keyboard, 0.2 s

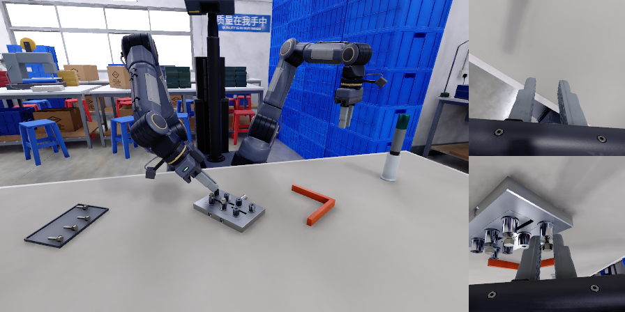R -60 319 598, 65 75 15, -23 1 97, 14. L 386 197 825, 0 100 -1, -72 -1 -69, 25. Base. Camera 369, 0 36 93, 100 0 0

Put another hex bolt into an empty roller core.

R> f2 x14
